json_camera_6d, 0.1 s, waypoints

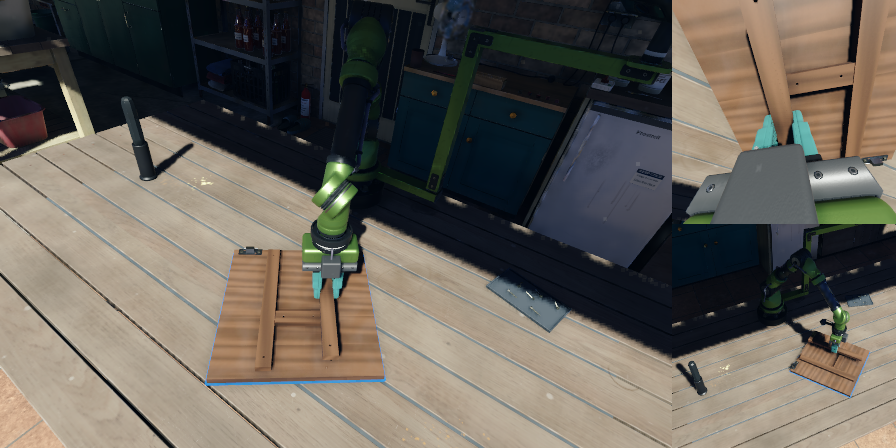R -19 124 709, -8 77 63, -99 -1 -10, 25. Camera 593, 8 -78 -62
{"arm": {"position": [-0.019, 0.124, 0.709], "rotation": [0.073, 0.634, -0.770, -0.994, -0.013, -0.105], "gripper": 0.025}}

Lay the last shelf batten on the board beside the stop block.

{"arm": {"position": [-0.013, 0.132, 0.709], "rotation": [0.076, 0.631, -0.772, -0.994, -0.010, -0.105], "gripper": 0.000}}
